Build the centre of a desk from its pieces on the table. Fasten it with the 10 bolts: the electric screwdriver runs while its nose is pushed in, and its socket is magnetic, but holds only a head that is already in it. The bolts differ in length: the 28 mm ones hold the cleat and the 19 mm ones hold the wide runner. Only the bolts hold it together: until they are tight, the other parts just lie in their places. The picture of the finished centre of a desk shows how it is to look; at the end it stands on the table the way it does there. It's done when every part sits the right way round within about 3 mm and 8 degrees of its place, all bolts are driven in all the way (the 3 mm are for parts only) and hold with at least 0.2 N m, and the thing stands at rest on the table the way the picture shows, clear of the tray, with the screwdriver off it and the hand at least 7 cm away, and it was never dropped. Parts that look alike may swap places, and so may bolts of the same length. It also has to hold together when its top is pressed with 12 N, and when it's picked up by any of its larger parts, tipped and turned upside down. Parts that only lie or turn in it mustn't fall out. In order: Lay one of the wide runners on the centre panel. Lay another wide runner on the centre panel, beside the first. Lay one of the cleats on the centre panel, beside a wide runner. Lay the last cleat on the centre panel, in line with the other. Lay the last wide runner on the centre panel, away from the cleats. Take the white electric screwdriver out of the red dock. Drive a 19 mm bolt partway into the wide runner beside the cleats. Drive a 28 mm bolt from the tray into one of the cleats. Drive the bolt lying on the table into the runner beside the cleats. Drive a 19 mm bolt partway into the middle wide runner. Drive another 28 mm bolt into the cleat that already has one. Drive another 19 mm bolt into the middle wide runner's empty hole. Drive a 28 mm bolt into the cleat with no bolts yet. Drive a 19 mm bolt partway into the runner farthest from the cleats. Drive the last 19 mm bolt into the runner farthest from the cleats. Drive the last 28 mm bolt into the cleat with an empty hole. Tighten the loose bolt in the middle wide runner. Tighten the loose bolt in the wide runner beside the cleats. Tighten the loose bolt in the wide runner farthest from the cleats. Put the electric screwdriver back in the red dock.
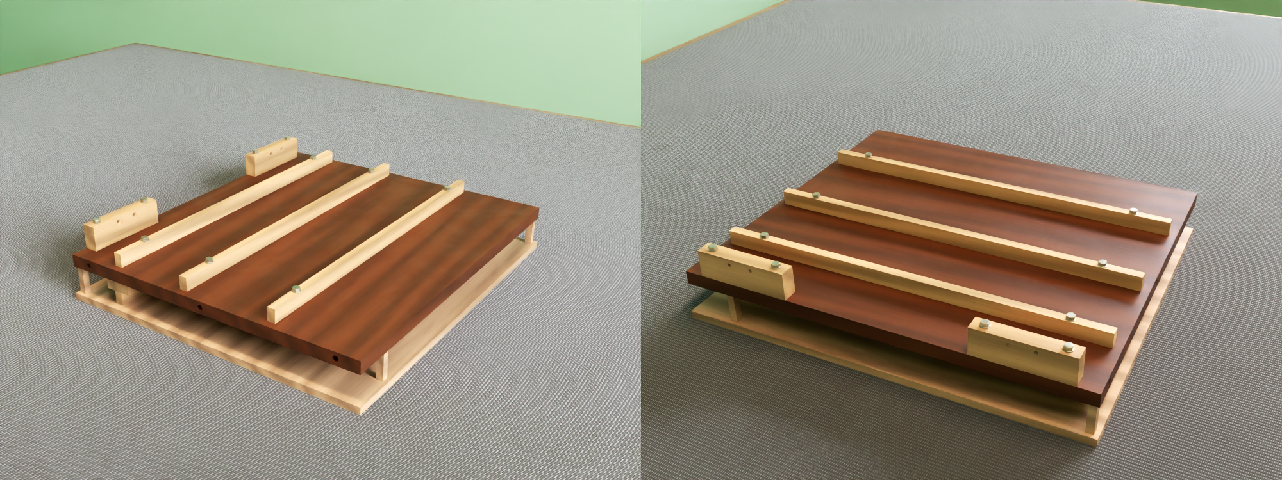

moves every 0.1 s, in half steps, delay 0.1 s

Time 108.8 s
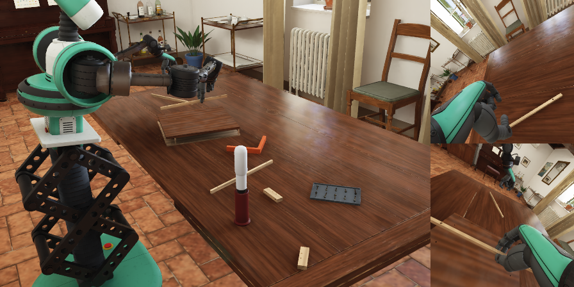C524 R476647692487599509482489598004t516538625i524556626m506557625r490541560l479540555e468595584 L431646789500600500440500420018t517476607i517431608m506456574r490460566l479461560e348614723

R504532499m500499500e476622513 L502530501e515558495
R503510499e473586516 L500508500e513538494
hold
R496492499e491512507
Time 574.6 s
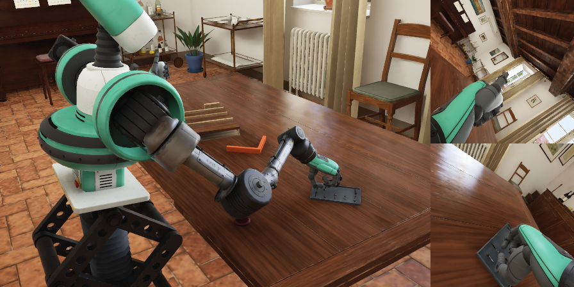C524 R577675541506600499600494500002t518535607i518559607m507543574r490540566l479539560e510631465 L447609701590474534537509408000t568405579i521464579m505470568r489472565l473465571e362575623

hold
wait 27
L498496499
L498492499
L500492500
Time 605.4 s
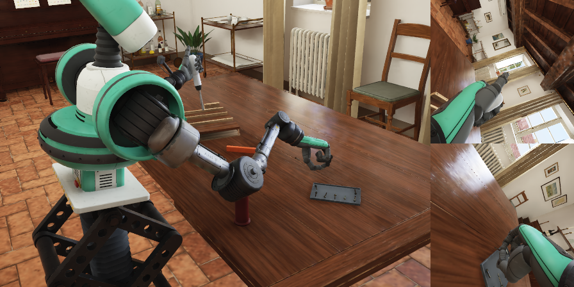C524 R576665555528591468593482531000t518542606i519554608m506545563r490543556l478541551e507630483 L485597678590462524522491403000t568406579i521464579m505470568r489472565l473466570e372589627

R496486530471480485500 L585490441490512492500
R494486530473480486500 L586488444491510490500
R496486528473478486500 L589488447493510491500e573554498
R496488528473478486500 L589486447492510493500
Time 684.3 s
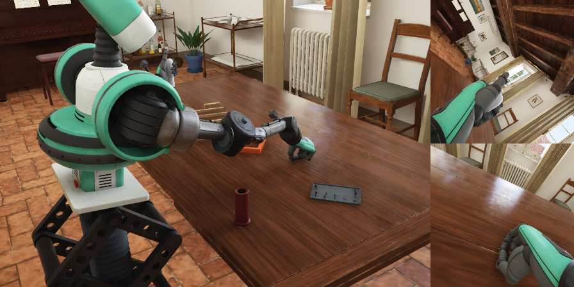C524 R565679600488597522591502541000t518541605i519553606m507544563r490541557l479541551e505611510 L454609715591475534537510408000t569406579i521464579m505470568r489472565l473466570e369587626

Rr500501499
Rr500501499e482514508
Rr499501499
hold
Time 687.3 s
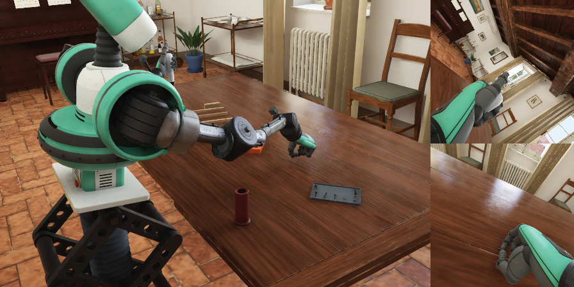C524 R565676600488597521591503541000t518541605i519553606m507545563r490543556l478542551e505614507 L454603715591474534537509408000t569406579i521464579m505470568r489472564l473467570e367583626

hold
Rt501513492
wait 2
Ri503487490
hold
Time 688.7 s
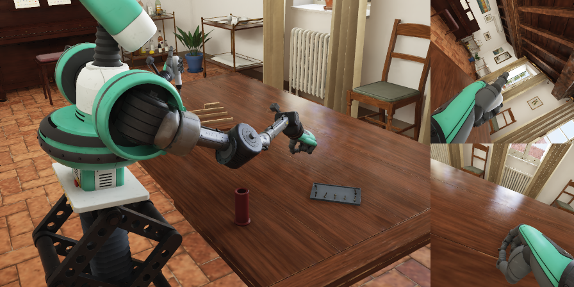C524 R565670599486594530590499544000t518541605i519553607m507545563r490543556l478542551e508616501 L464604705588471538540501408000t569406579i521464579m505470568r489472564l473467570e368584626

R500484489535490504500 L577500428485496488500
R501484492537490505500 L575500427486496486500
R501484492537490503500 L576502425488496487500
R501484492535488502500 L577500426487496489500
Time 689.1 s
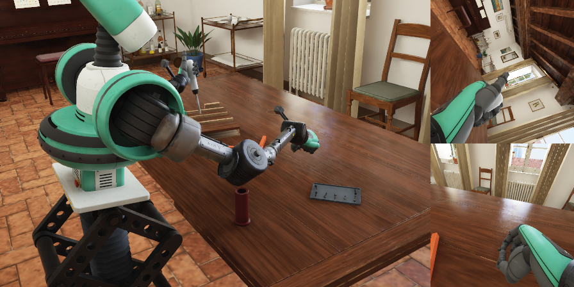C524 R566667598481584552587489548000t518541605i519553607m507545563r490543556l478542551e510623490 L480605690584467544542488410000t569406579i521464579m505470568r489472564l473467570e374593627

R503484492535488502500 L577500426485496488500
R505484493537490505500 L577500426486496486500e572558496
R505486491537490505500 L581502423488496487500
R503484491535490504500 L581502421488496487500
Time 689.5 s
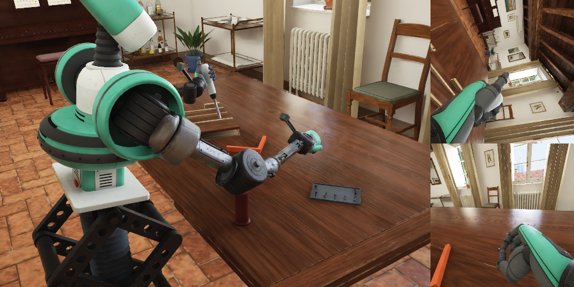C524 R566663597475568569583478551000t518541605i519553607m507545563r490543556l478542551e510626484 L496605675579464550543476413000t569406579i521464579m505470568r489472564l473467570e387606627

R501488492531492503500t501512493 L581504421486496486500e593554478
R502488494525494501500 L578500424486496486500
R499492497519496500500 L576498423485496488500
R498494499513498500500 L574498422485496488500e595530460
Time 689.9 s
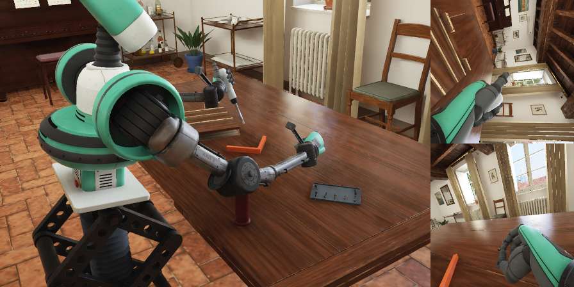C524 R567660596471552580581469550000t518541605i519553607m507545563r490543556l478542551e505630486 L513606659573461556543463418000t569406579i521464579m505470568r489472564l473467570e406618623

L576500423486496486500
L578500424486496486500
L578502424485496488500e595508441
L572504428487496489500
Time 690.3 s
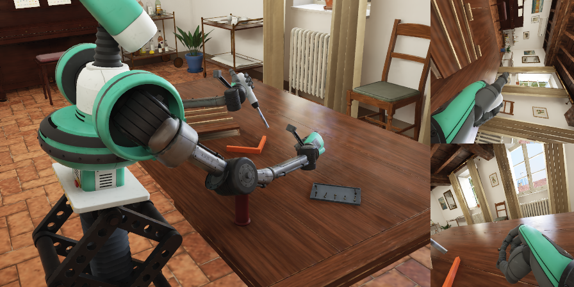C524 R567660596470549582581468549000t518541605i519553607m507545563r490543556l478542551e504631487 L530606643568460562542451423000t568406579i521464579m505470568r489472564l473467570e427624612

L566510439488498492500
L554516451490498492500e559494449
L540518465
L525518477496500499500
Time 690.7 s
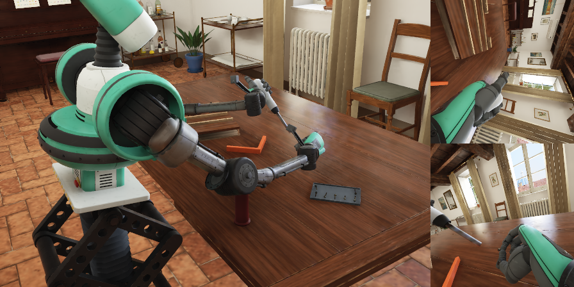C524 R567660596470549582581468549000t518541605i519553607m507545563r490543556l478542551e504631487 L543609631563460566540443428000t568406579i521464579m505470568r489472564l473467569e444623600

R498498499 L513514488
Ri503486489 L506508494
L501502496
hold
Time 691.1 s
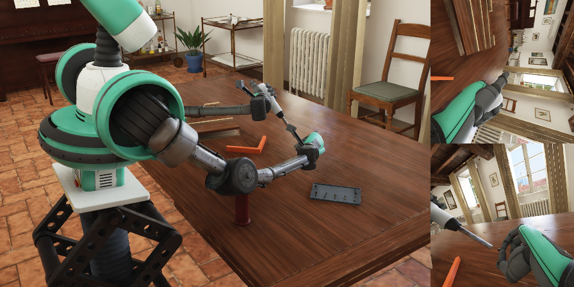C524 R567660596470549582581468549000t518541605i519553607m507545563r490543556l478542551e504631487 L546612629563460567540443428000t568406579i521464579m505470568r489472564l473467570e447623596

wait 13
L500498500498500499500
hold
hold
hold
hold
hold
hold
hold
hold
hold
hold
hold
hold
Rt501512494
hold
hold
hold
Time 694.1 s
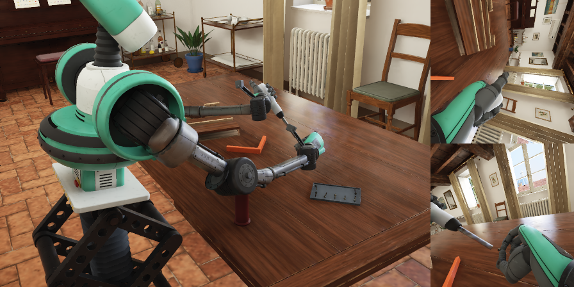C524 R567660596470549582581468549000t518541605i519553607m507545563r490543556l478542551e504631487 L546612629563461567539442428000t568406579i521464579m505470568r489472564l473467569e447623596

hold
Ri503486488
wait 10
Rt501511494
R498498499
R496498501500498500500
R491498501
R489496502
hold
R494496500
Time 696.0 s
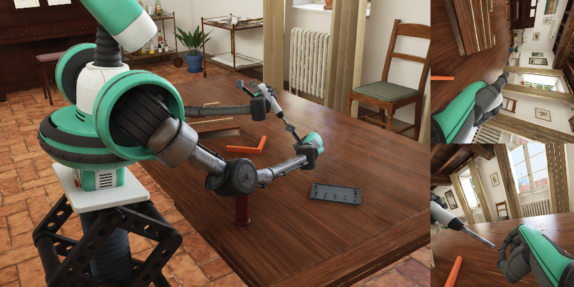C524 R565660597469549582581468550000t518541605i519553607m507545563r490543556l478542551e504632487 L546612629563461567539442428000t568406579i521464579m505470568r489472564l473467569e447623596

hold
R498498499
hold
hold
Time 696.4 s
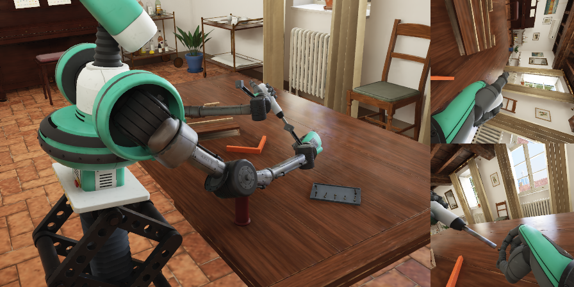C524 R565659597469549582581468550000t518541605i519553607m507545563r490543556l478542551e504632486 L546612629563461567539442428000t568406579i521464579m505470568r489472564l473467569e447623596

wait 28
Ri503485487
hold
hold
hold
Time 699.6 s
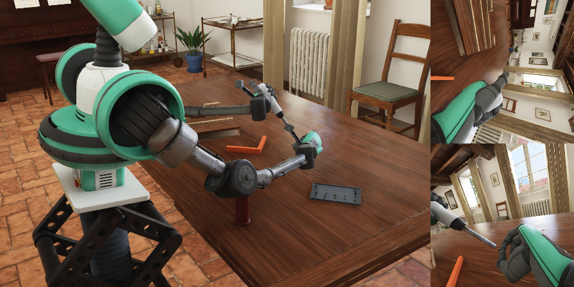C524 R565659597469549582581468550000t518541605i520553607m507545563r490543556l478542551e504632486 L546612629563461567539442428000t568406579i521464579m505470568r489472564l473467569e447623596

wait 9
R500494500
R497490501
R495492502t501511495
R496496501
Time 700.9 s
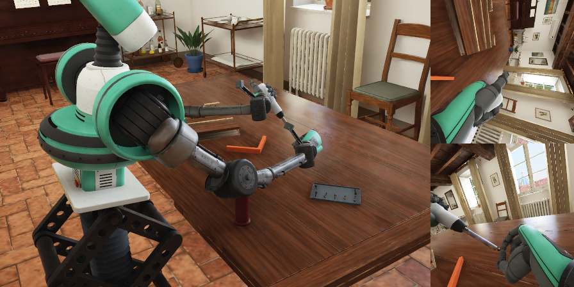C524 R565658597469549582581468550000t518541605i520553607m507545563r490543556l478542551e504632486 L546612629563461567539442428000t568406579i521464579m505470568r489472564l473467570e447623596

R499494502
hold
R499498504
hold
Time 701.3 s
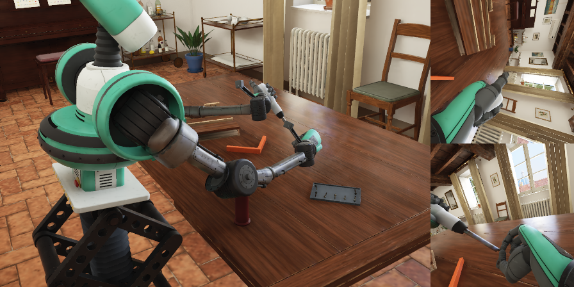C524 R564658597469549582581468550000t518541605i520553607m507545563r490543556l478542551e504632486 L546612629563461567539442428000t568406579i521464579m505470568r489472564l473467570e447623596

R496498499
R498496495
R501496498
R501498503
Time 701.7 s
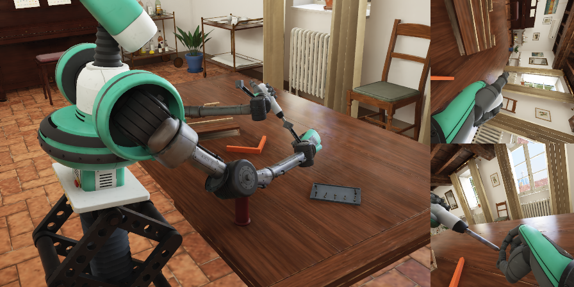C524 R564658597469549582581468550000t518541605i520553607m507545563r490543556l478542551e504632485 L546612629563461567539442428000t568406579i521464579m505470568r489472564l473467570e447623596

R497500503
hold
R497496497i503485487
R501494498
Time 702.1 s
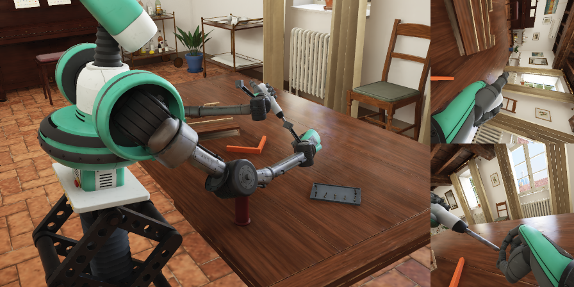C524 R564658598469549582581468550000t518541605i520553607m507545563r490543556l478542551e504632486 L546612629563461567539442428000t568406579i521464579m505470568r489472564l473467569e447623596

R500496500
R499498502
R496498501
R494496498
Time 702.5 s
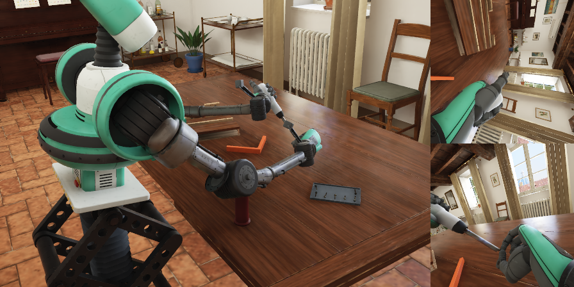C524 R564657598469549582581468550000t518541605i519553607m507545563r490543556l478542551e504632486 L546612629564461567539442428000t569406579i521464579m505470568r489472564l473467569e447623596

R498496499
R503496503t501510495
R501496504
R497498503
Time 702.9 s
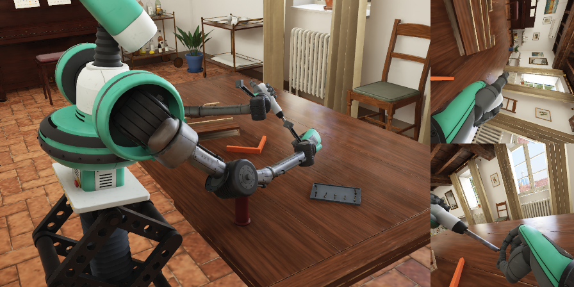C524 R564657598469549582581468550000t518541605i519553607m507545563r490543556l478542551e504632486 L546612629564461567539442428000t569406579i521464579m505470568r489472564l473467570e447623596

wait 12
Rt502510495
hold
L499498496501500498500
R497498501497496503500 L500494494506508494500
R497498501494494504500 L501492492511518487500
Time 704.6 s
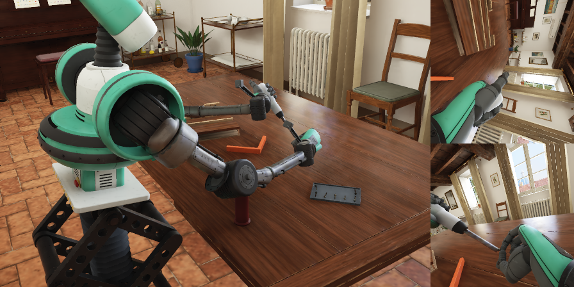C524 R564657598469549582581468550000t518541605i519553607m507545563r490543556l478542551e504632486 L546612629564461566539443428000t569406579i521464579m505470568r489472564l473467569e447623596

R497496501494492504500 L501492492515524482500
R500496500494492504500 L499492491517524483500e470504530
R500498500494492506500 L500494489518524485500
R501496503492490506500 L500492487518524485500
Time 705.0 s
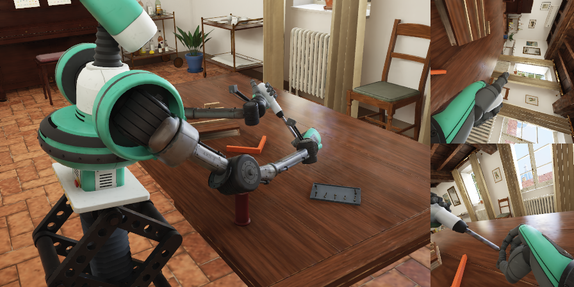C524 R564657598463551578579473555000t518541605i519553607m507545563r490543556l478542551e506629487 L546610627568448551522448418000t569406579i521464579m505470568r489472564l473467569e441625601

R499496502492490506500 L500492487517524483500
R497494501494492504500t501508497i503487488 L498494489517526483500
R497496501494492504500l500500501 L498496487519526483500
R497496503494490504500t501509496i503486487r500500501 L496494488517524483500
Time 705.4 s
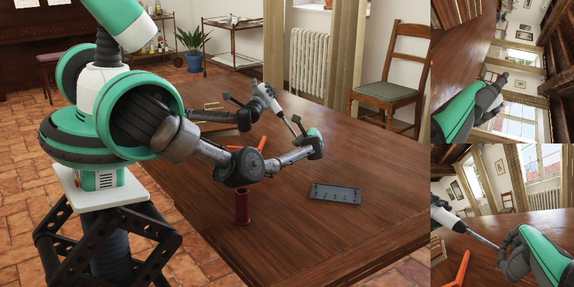C524 R564657598456553573576479561000t518541605i519553607m507545563r490543556l478542551e509625489 L546608623569435531501458409000t569406579i521464579m505470568r489472564l473467569e436625606

R497496503494490504500t502510496 L496494488516524485500e485488518
R497496503494492504500t502510495i504485486 L495494490516522485500
Rr500501499 L496496492510514489500
R497498501497498501500l501500499
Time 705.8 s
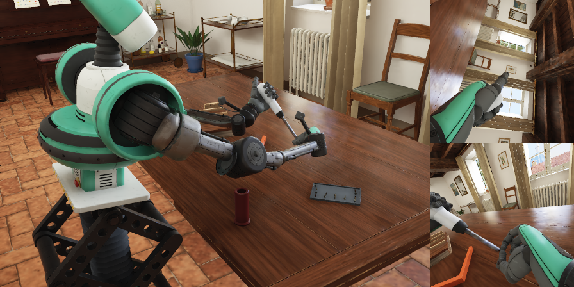C524 R563657598450554568573484567000t517541605i519553607m507545563r490542557l478542552e510620493 L545607620565425510480471406000t568406579i521464579m505470568r489472564l473467569e432623610

Rt502511495
hold
hold
hold
R499500502
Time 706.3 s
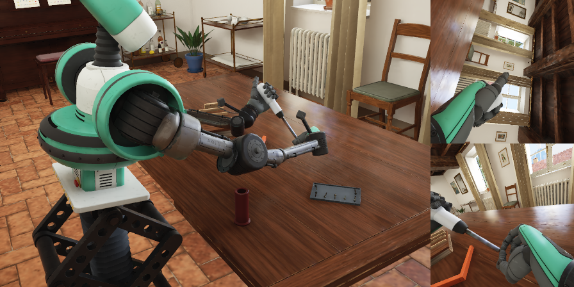C524 R563657598449555566572485567000t517541605i519553607m507545563r490543556l478542551e511619494 L545607620564423507478473406000t569406579i521464579m505470568r489472564l473467569e432623610

R500500500 L500498500497496501500
R498500499503504497500 L503500503492490506500
R499500497506506496500 L504500506486484510500
R499500497506506496500 L504500508485480512500
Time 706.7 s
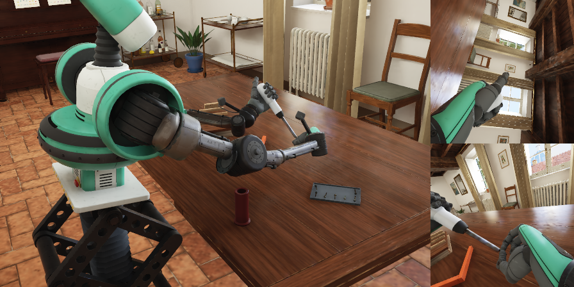C524 R563658598451554568573484566000t518541605i519553607m507545563r490543556l478542551e510620494 L545607621566426512482469406000t568406579i521464579m505470568r489472564l473467569e432623609

R498498499506508496500 L502498507485480512500r500498495
R498498499504508495500 L501500509483480511500
R499498497503506497500 L501500509486482510500
hold
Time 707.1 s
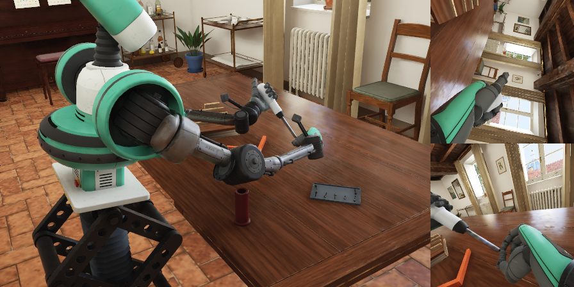C524 R564657598456554572576479562000t518541605i519553607m507545563r490543556l478542551e509624490 L546608623569434529498459409000t568406579i521464579m505470568r489472564l473467569e435625606

hold
L500498500498498499500
hold
hold
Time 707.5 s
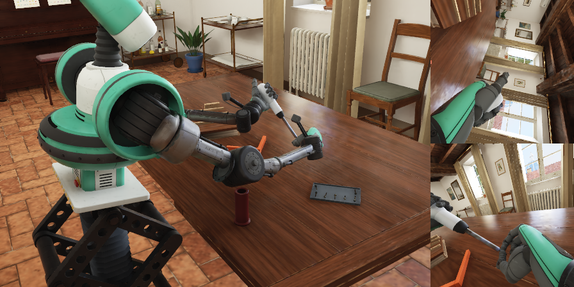C524 R564657598457553573576479561000t518541605i519553607m507545563r490543556l478542551e508625489 L546609624569435532502457410000t568406579i521464579m505470568r489472564l473467569e436625605

hold
R500500500
R501502496
R505506493503504497500
R506510494506510494500
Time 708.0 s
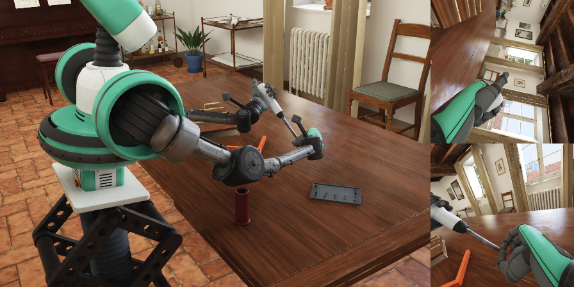C524 R564658597457553573576479561000t518541605i519553607m507545563r490543556l478542551e508625490 L546609624569435532502457410000t568406579i521464579m505470568r489472564l473467569e436625605

R506510496510514491500e486526485 L499498502497494503500
R503506497512516489500 L501500504490486509500e515496493
R501504496509512493500 L502502507485480514500
R501502498 L503502510482476515500
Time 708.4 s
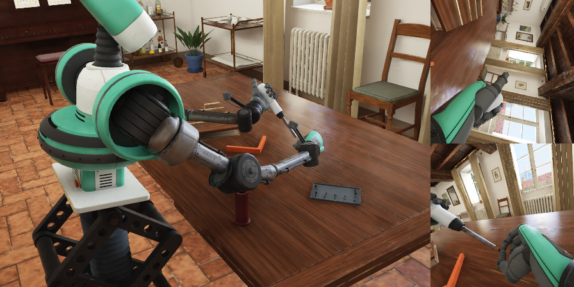C524 R566660597466551579580471553000t518541605i519553607m507545563r490543556l478542551e506630487 L546609624569438537507455411000t568406579i521464579m505470568r489472564l473467569e438625604

R498500499503502499500 L502504511482474515500
L502504511479474516500
L500504511480476514500
L502502507485482512500
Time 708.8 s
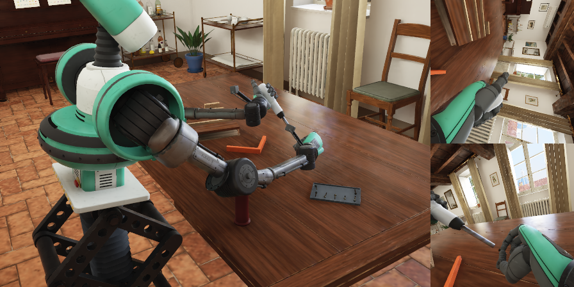C524 R566660597469549582581468550000t518541605i519553607m507545563r490543556l478542551e504631486 L547611628567452556528446420000t568406579i521464579m505470568r489472564l473467569e444624599

L502500505491488507500
L501498503494494504500
hold
hold
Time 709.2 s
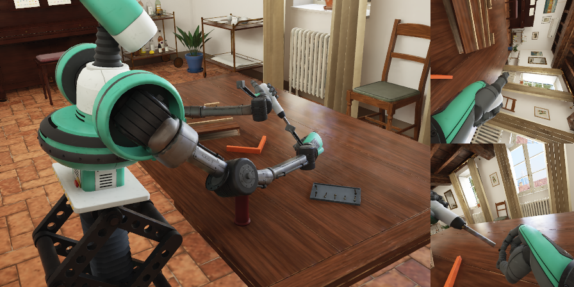C524 R566660597469549582581468549000t518541605i519553607m507545563r490543556l478542551e504631486 L547612629564460566539443428000t568406579i521464579m505470568r489472564l473467569e448623595

hold
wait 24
Rt503510495
hold
hold
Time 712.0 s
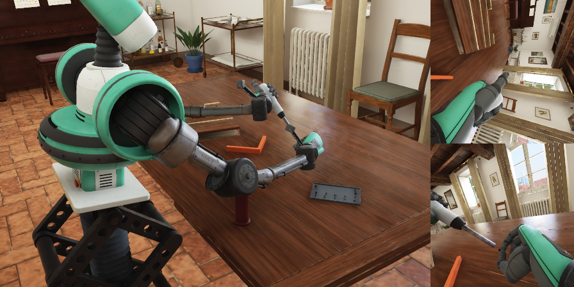C524 R566660597469549582581468549000t518541605i519553607m507545563r490543556l478542551e504631486 L547612629564460566539443428000t568406579i521464579m505470568r489472564l473467569e448623595

hold
Rt501511496
hold
hold
hold
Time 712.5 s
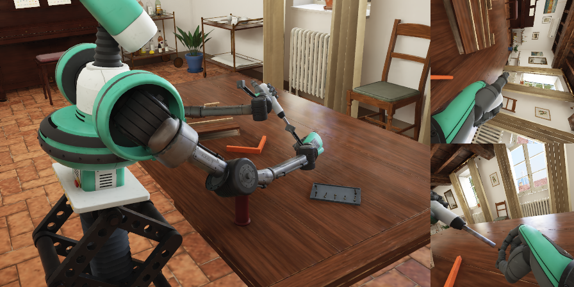C524 R566660597469549582581468549000t519541605i519553607m507545563r490543556l478542551e504631486 L547612629564460566539443428000t568406579i521464579m505470568r489472564l473467569e448623595

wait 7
Rt500510495
R499496502
R499494504
R495490507
R495490509
R495490507
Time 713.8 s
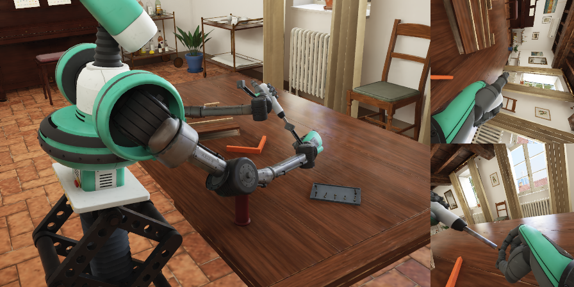C524 R565659598470549582581468549000t519541605i519553607m507545563r490543556l478542551e504631487 L547612629564460566539443428000t568406579i521464579m505470568r489472564l473467569e448623595

R492492504
R497494501
R502494501
R501494503 Ll500500496
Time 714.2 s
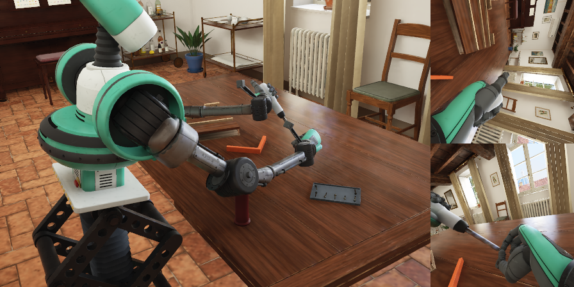C524 R565658598469549582581468550000t519541605i519553607m507545563r490543556l478542551e504631487 L547612629564461566539443428000t568406579i521464579m505470568r489472564l473467569e448623595

R499498504
hold
R497496497
R499496497
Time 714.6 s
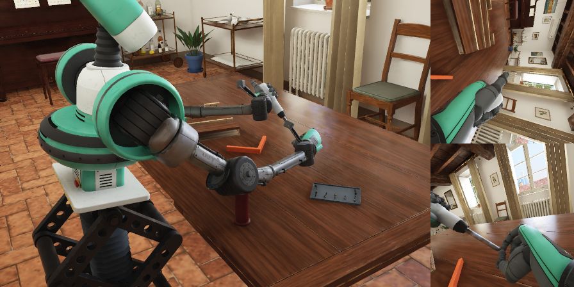C524 R565658599469549582581468549000t519541605i519553607m507545563r490543556l478542551e504631487 L547612629564460566539443428000t568406579i521464578m505470568r489472564l473467569e448623595

R501496503
R499498504
R496500501
R496498499
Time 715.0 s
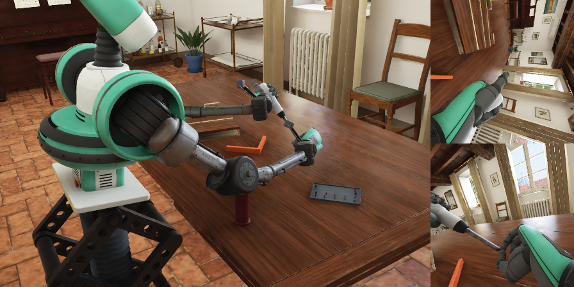C524 R565658599469549582581468549000t518541605i519553607m507545563r490543556l478542551e504631487 L547612630564460566539443428000t569406579i521464578m505471568r489472564l473467569e448623595

R499494497
R500494500
R499498504
R497498501
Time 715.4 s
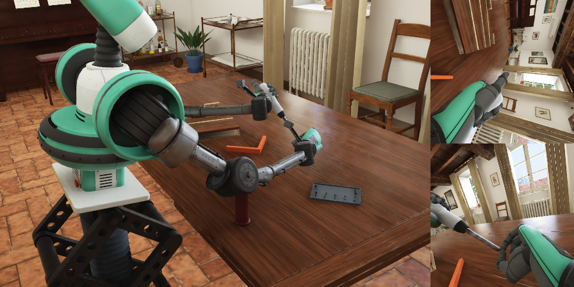C524 R565658599469549582581468549000t518541605i519553607m507545563r490543556l478542551e504631487 L547612629564461566539443428000t569406579i521464578m505471568r489472564l473467569e448623595

R494496498
R496496499
R502494501
R503496503
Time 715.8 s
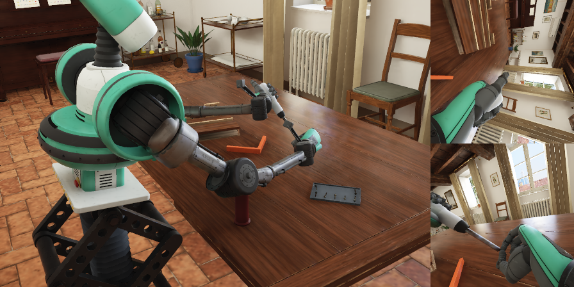C524 R564658598469549582581468549000t518541605i519553607m507545563r490543556l478542551e504631486 L547612629564461566539443428000t569406579i521464578m505471568r489472564l473467569e448623596

R499498502
R497498501
hold
hold
hold
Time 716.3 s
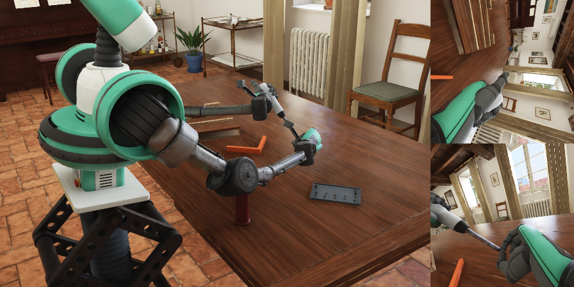C524 R565657599469549582581468549000t518540605i519553607m507545563r490543556l478542551e504631487 L547612629564461566539443428000t569406579i521464578m505471568r489472564l473467569e448623595

Rt501510496
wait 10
L499496496504508495500
R497496501497498501500 L501494492510516489500e477504522
R497496503497496503500 L499492491516522485500
R499496504497494503500 L500492489516524485500
